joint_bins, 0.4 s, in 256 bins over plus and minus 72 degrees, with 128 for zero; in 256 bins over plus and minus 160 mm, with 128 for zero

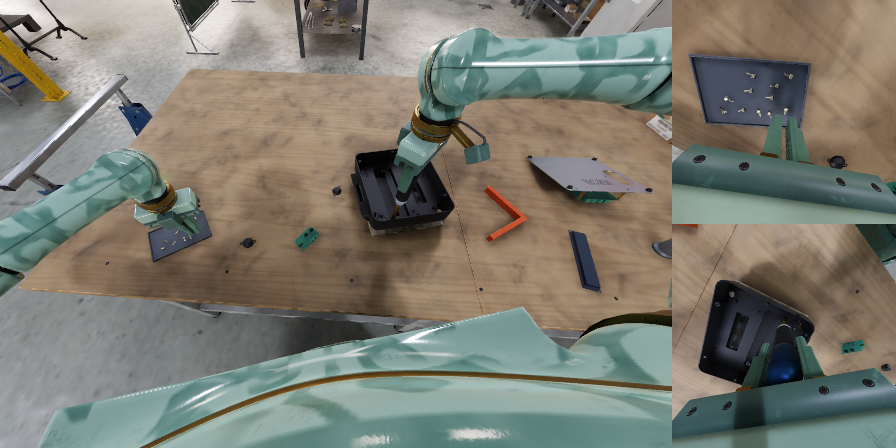R joints 108 53 -102 119 122 -99 58, 438 -224 183, 0 1 -100, -62 79 0, 34. L joints 62 49 -66 93 99 -104 -97, 504 296 35, 0 0 -100, 18 -98 0, 7. Torso joints 282. Base. Head -11 59. Camera 155 -12 541, 50 -10 -86, -19 -98 0

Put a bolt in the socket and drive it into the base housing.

132 128 129 129 133 125 129 1 128 128 128 128 128 128 128 20 128 128 128 128 128 128
